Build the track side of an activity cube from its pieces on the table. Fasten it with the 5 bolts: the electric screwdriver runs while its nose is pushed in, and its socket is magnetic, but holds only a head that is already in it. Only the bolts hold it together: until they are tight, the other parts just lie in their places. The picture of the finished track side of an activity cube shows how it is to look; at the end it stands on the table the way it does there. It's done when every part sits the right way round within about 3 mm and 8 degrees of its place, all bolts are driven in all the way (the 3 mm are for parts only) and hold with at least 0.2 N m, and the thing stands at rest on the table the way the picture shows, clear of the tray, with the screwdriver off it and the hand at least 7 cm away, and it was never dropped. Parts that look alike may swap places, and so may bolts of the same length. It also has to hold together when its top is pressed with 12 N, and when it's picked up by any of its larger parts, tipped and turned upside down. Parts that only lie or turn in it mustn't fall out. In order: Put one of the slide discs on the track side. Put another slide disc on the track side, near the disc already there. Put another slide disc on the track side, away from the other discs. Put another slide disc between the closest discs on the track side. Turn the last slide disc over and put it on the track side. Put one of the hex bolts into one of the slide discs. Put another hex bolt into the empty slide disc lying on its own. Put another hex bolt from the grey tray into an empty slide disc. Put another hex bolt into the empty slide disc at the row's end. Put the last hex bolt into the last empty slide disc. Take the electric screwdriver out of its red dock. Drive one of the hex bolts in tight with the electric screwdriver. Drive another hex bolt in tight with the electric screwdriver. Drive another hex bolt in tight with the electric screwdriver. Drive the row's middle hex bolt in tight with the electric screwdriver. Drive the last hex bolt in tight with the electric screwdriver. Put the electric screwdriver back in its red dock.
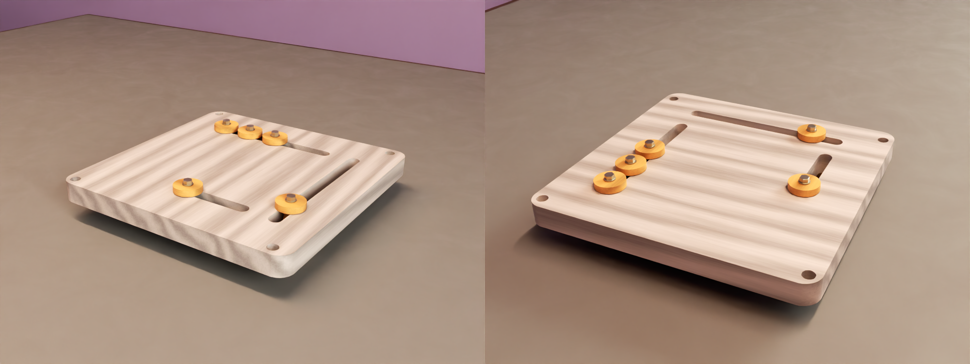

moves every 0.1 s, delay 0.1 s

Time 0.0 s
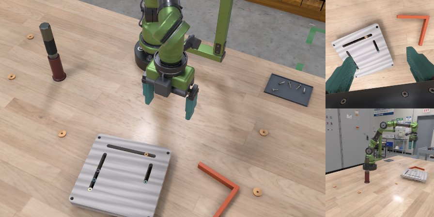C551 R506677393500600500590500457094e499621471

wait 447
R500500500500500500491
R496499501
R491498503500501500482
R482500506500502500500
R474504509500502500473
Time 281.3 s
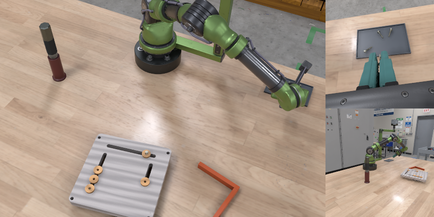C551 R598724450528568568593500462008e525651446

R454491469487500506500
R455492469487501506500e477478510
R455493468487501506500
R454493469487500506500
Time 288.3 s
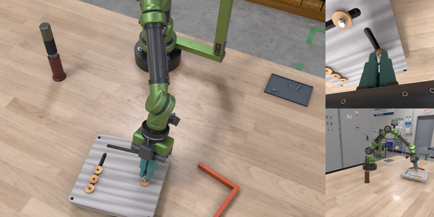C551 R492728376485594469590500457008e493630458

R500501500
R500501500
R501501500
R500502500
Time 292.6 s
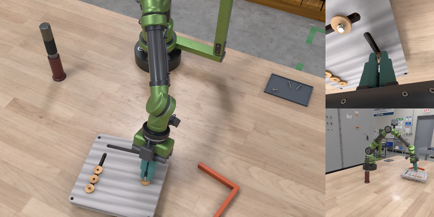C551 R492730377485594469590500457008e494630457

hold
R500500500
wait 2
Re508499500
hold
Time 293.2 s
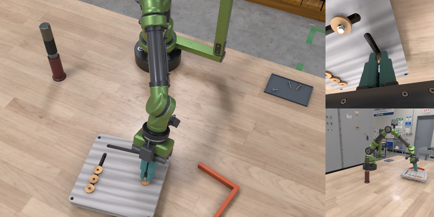C551 R492731377485594469590500457008e494631457

hold
hold
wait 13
R500502500
R500503500
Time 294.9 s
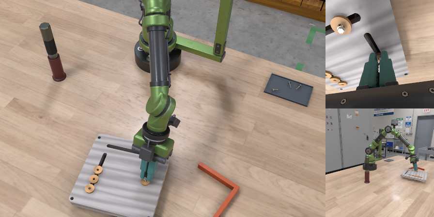C551 R492731377485594469590500457008e496630457

R500503500
hold
R500501500
R500502499
R500501500
hold
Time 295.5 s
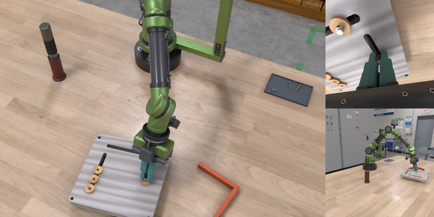C551 R492732377484594469590501457008e496631456

hold
R499501501
R499501500
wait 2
R500501499
R500501500
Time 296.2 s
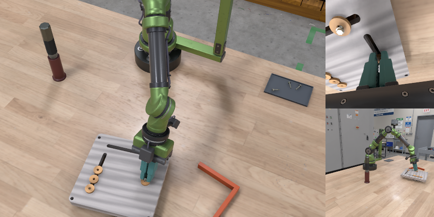C551 R492732377485594469590500457008e496631456

hold
hold
R500500500
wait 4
Re510500500
hold
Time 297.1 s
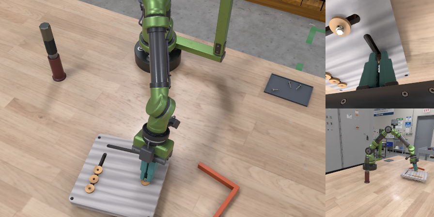C551 R492732377485594469590500457008e496631456

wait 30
R500500500500500500514
R500500500500500500510
hold
hold
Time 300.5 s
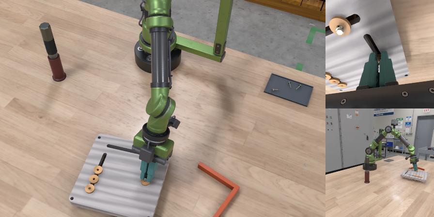C551 R492732377485594469590500457008e498631456

hold
hold
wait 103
R501497501
R502493502500499500500
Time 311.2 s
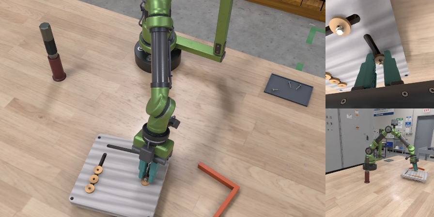C551 R492732377485594469590500457018e498631456

R507489506500496500500
R512487510500493500500
R518485514500490500500
R523485516500487500500
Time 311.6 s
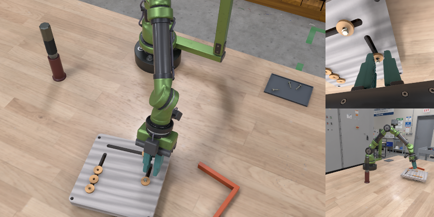C551 R495727380487594468593500463018e498628460

R528489519500484500500
R530494520500482500500
R531496521500481500500
R532496521500481500504
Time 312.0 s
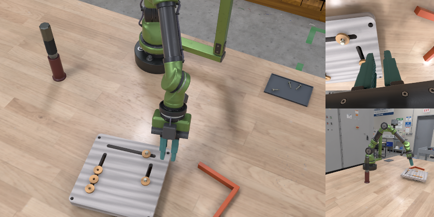C551 R507722388495594465599501487018e498622468

R532497521500482500500
R531498521500482500500
R531499522499481500500
R531500522500481500500
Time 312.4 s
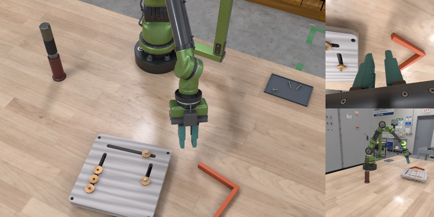C551 R521721398505593464599501515022e499619475

R531500522500482499500
R531500523500482499500
R530499522500481500500
R530500521500481500503
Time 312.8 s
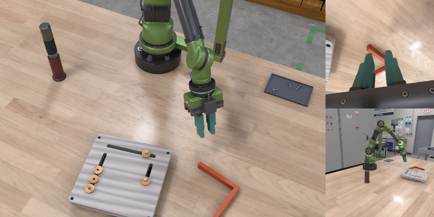C551 R534721408515593466591501542022e499617479

R531501522500482499500
R531501522500482499500
R531501522500481500500
R531501522500481500496
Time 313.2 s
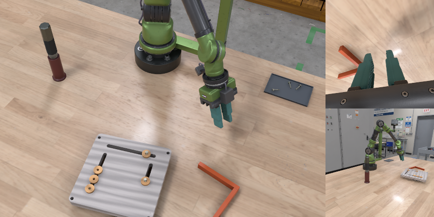C551 R547721417524593471576501565025e499616480

R532501523500481499500
R531501523500482499500
R531501523500482499506
R530501523500481499500
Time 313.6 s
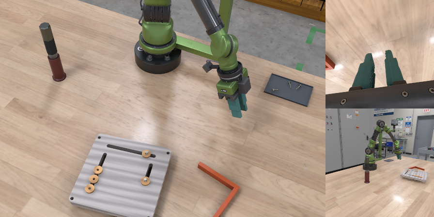C551 R560722427531593479555501583021e499617479

R530501522500481500500
R530502522500481500500
R531503523500482499500
R530504523501482499500
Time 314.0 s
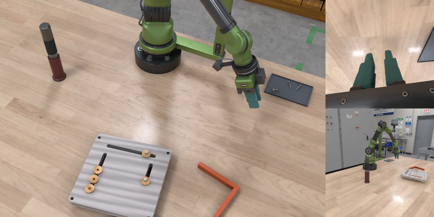C551 R573722437536592488530501595021e501619475

R530504522501481499500
R530504522500481500500
R531503523500482500500
R530504523500482499500
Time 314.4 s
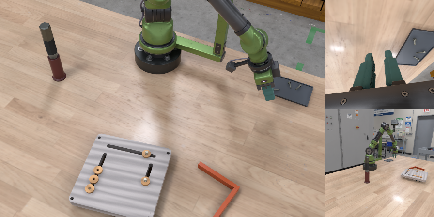C551 R586724447538592499502500600021e506623469

R529505523500481499500
R528505523500481499500
R529505522500482499500
R530506522500482499500
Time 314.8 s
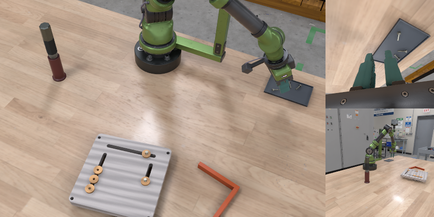C551 R599726457538592510475500597021e513628462

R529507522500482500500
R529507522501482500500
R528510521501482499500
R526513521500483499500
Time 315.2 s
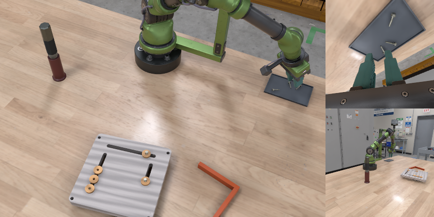C551 R611729466534592521450499586021e523636457

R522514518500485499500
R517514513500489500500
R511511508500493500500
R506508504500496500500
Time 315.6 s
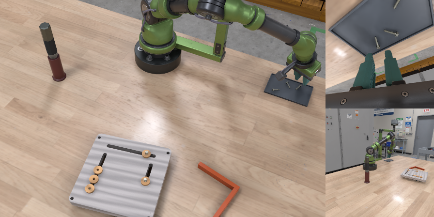C551 R620735473530592527433499575021e533646454

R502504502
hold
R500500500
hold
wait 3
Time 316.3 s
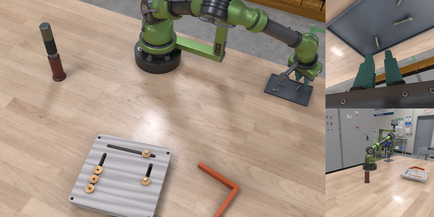C551 R621737474529592528432499573021e536648454

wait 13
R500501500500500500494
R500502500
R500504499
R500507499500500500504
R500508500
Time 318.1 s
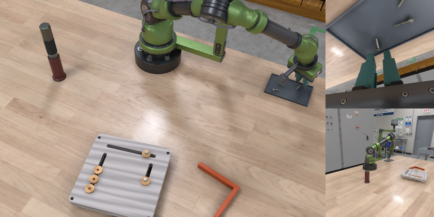C551 R621738474529592528432499573015e536649454

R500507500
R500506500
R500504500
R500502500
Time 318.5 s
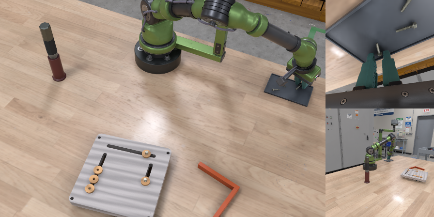C551 R621741474529592528432499573015e537650453

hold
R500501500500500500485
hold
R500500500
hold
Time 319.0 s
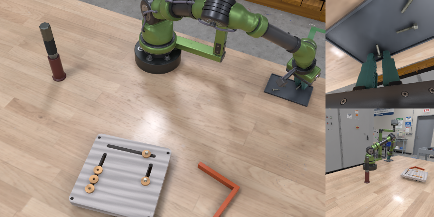C551 R621741474529592528432499573015e537650453

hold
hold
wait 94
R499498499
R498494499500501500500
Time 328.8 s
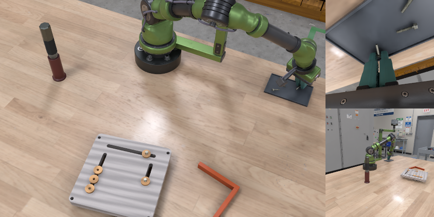C551 R621741474529592528432499573008e537650453

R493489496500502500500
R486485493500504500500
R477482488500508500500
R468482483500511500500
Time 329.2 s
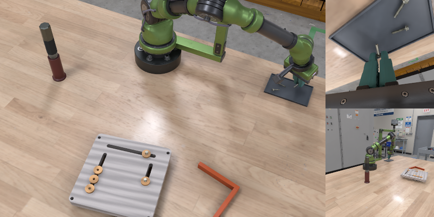C551 R617736472531591526435500576008e533647453

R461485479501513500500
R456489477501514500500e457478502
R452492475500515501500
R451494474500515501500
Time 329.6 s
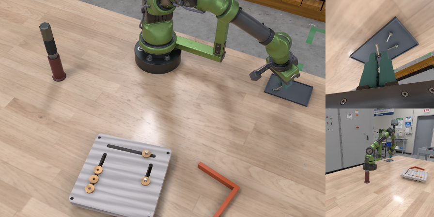C551 R599730462536591520452499588008e516636454

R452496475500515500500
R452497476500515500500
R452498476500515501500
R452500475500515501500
